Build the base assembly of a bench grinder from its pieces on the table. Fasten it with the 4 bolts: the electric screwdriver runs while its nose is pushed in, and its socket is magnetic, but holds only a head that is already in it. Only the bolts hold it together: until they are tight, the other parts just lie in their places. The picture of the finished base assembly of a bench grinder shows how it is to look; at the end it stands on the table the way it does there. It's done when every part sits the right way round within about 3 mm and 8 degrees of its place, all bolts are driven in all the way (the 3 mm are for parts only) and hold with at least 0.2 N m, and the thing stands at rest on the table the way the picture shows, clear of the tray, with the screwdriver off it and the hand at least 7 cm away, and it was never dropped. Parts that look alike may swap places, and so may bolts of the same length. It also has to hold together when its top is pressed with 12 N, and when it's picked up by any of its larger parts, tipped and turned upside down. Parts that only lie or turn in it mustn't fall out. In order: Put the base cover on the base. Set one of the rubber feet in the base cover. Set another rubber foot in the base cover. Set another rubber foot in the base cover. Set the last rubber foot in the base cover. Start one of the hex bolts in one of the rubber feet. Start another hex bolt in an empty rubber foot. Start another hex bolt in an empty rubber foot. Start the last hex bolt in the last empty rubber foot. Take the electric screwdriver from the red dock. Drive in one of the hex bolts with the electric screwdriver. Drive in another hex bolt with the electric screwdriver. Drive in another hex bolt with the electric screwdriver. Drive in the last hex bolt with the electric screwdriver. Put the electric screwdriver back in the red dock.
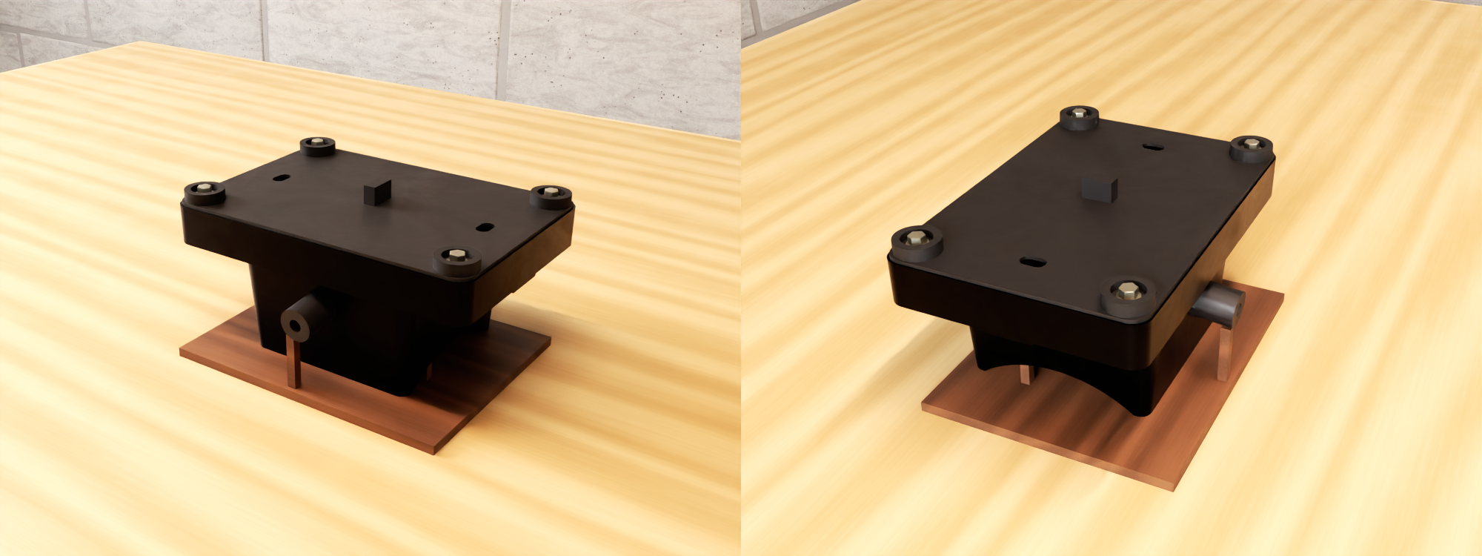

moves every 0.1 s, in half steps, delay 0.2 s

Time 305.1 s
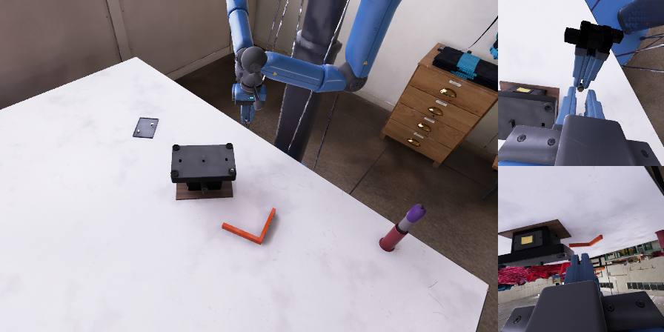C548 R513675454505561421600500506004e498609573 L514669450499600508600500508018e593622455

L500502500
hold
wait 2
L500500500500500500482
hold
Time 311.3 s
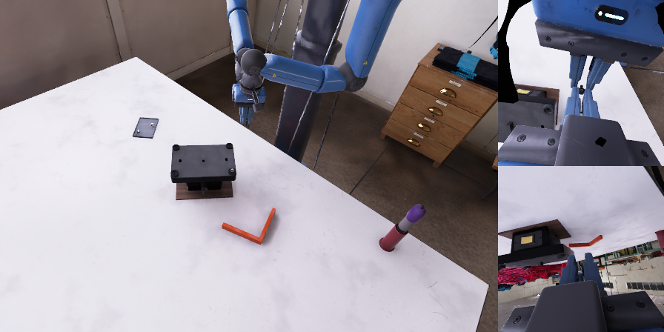C548 R513675454505561421600500507015e498609573 L514670450499600508600500508008e593622455

R499490513 L499484497500498500500
R495488522502506496495 L495476491500486500500
R476496520506526483500 L481482478497454497500
R456508506510548467500 L468496468496426494500
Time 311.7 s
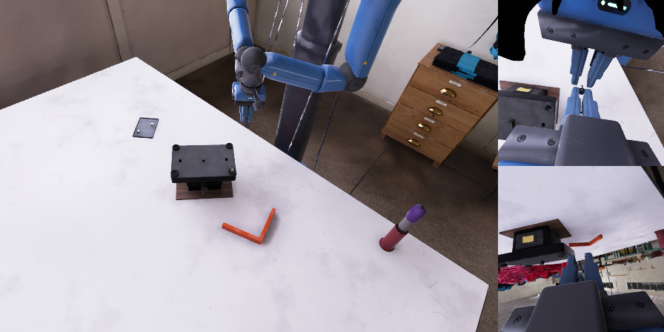C548 R513673456504562421600499505009e498607575 L514667449499600508599500512008e592622455

R438530483511564457500 L463506459496410494500
R425546466511574450500 L463512455496402494500
R421548462510578449500 L464514453495400496500
R418544468507580450500 L466512454493400497500
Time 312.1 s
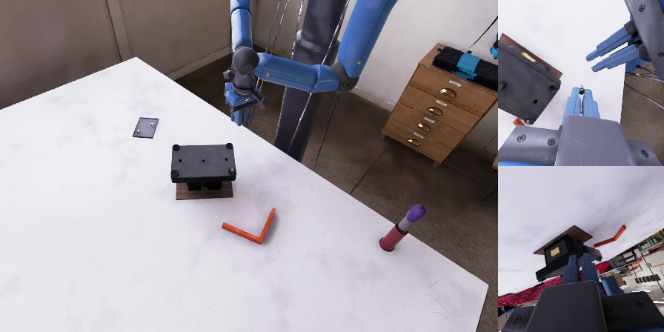C548 R500679454490568428586470460009e507610571 L506668441499600505571497570008e583622454

R412540471503582449500 L469512456493406497500
R408536476501584450500 L474514464496422498500
R407534482500584452500 L484518477498450499500
R405530486497584453500 L492520488498476499500
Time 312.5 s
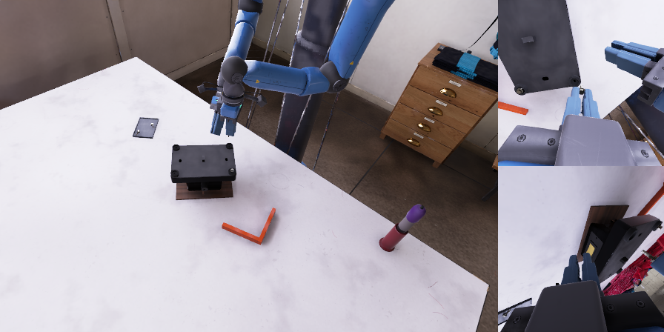C548 R481689447477577440530447420009e514617555 L499671432500600500509500600008e576621451

R403524492496584454500 L498512495
R401518497494582456500 L501502498499498502500
R398512502493582457500
R397508511492582459500
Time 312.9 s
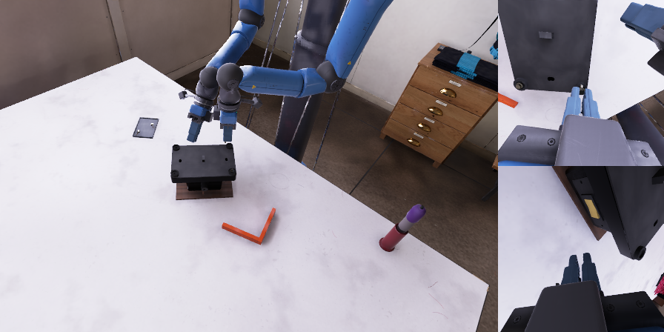C548 R462694445473584453467446423009e515620542 L498674430500600499499501600008e575621451

R400504519491582461500
R403502525491580461500
R406498528490578463500
R406494533491576465500
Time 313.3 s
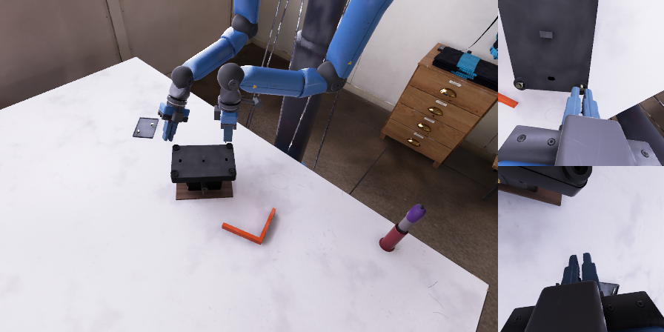C548 R437696449475590464411465473009e506622525 L498674430500600499498501600008e575621451

R409492541491574467500
R415496543490570469500
R422506542490564474500
R439518534494550480500
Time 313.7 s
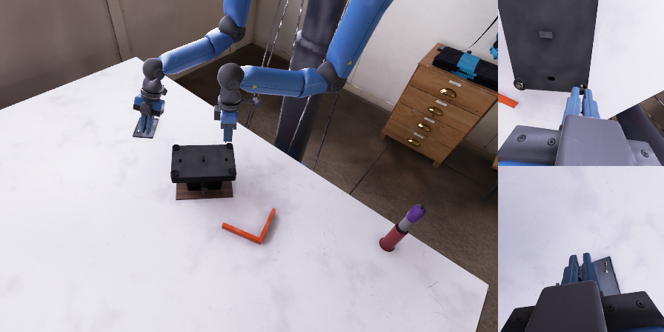C548 R417695457481593469405490529009e494621517 L498674430500600499498501600008e575621451

R467524520496526489500
R488522508499508497500
R499512502
R502504501
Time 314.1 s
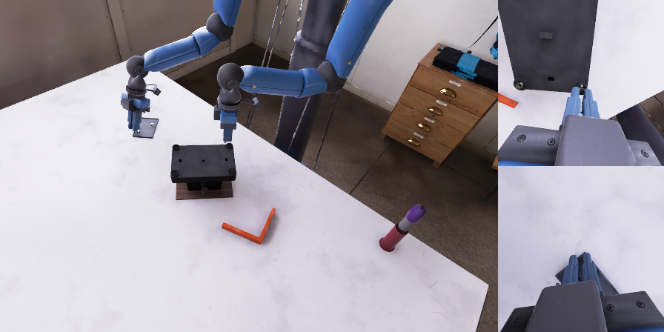C548 R409700462483594470414501551009e486619515 L498674430500600499498501600008e575621451

R502500501
hold
hold
hold
hold
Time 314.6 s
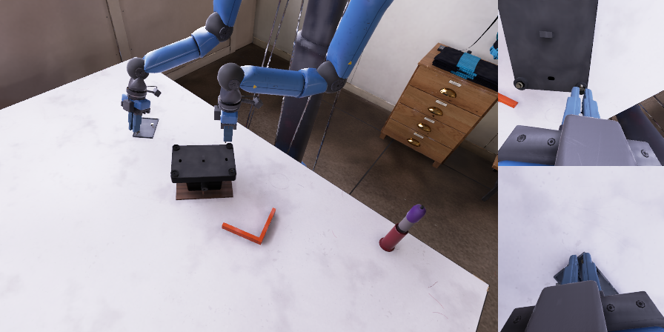C548 R409700462483594471414500551009e486619515 L498674430500600499498501600008e575621451

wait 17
L502502501
L508504501
L513508501
L517512501
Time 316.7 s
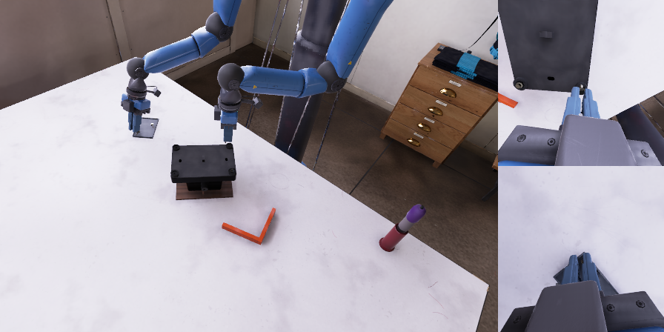C548 R409700462483594471414500551009e486619515 L499674430500600499498501600008e575621451

L513512499
L506512501
L502510501500490500500
L501508503500474500500
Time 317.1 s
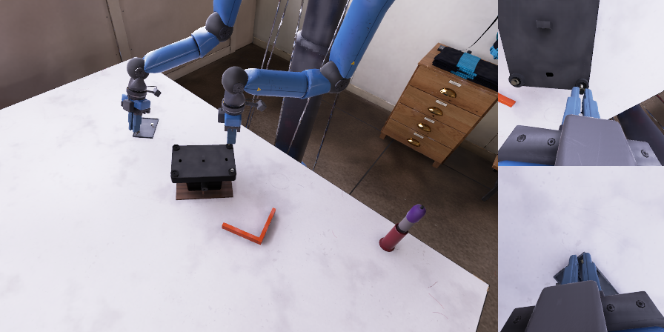C548 R409700462483594471414500551009e486619515 L502676430500600499498501600008e578622452

L501504503500462500500
L501502503500452500500
L500502504501446498500
L500504504501446498500
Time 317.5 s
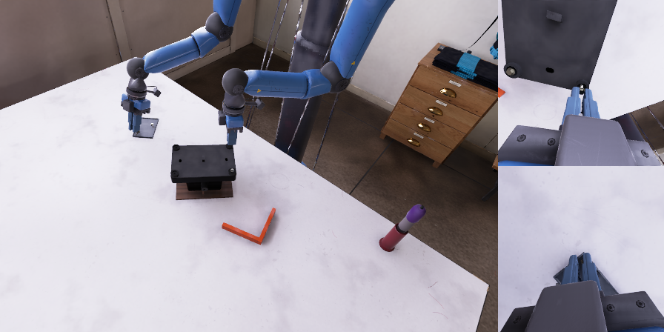C548 R409700462483594471414500551009e486619515 L501678431499600499471501596008e579622452

L500504504500446500500
L501504503500446500500
L499506502503448499500
L499506502501450498500
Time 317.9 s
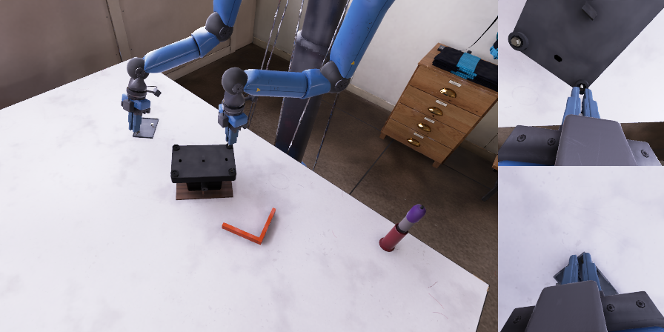C548 R409700462483594471414500551009e486619515 L501678432500600499435501576007e579622452

L500506500500464500500
L501506498500484500500
hold
hold
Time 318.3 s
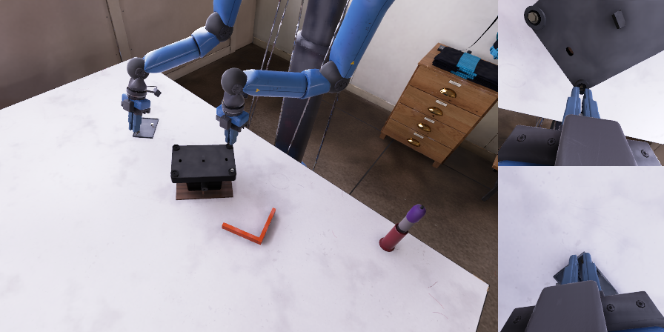C548 R409700462483594471414500551009e486619515 L501679432500600499417501556007e578622452

hold
hold
hold
hold
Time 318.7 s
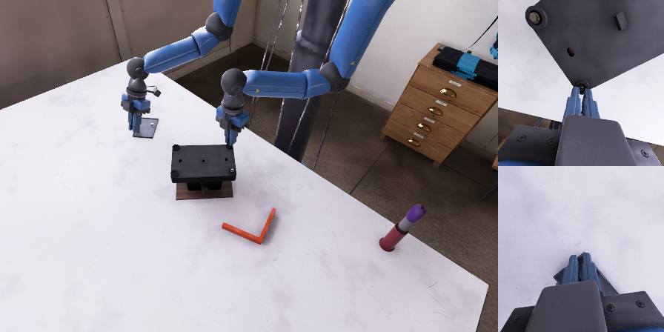C548 R409700462483594471414500551009e486619515 L501679432500600499417501556007e578622452

L498500499500482500500
L497500501500458500500
L497502503500446500500
L497502503500444500500
L497502501500442500500
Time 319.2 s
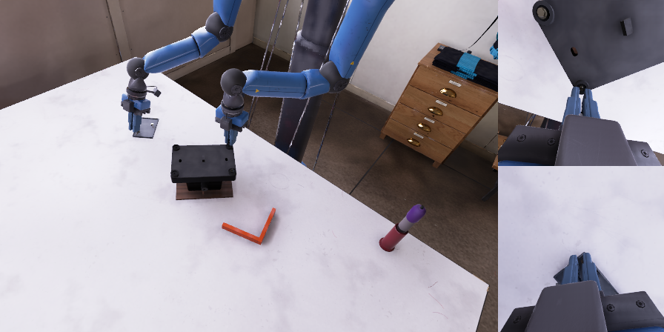C548 R409700462483594471414500551009e486619515 L500679432501600499407501537008e578622452

L498502499500442500500
L496502498500444500500
L496502500500442500500
L496502500499442502500
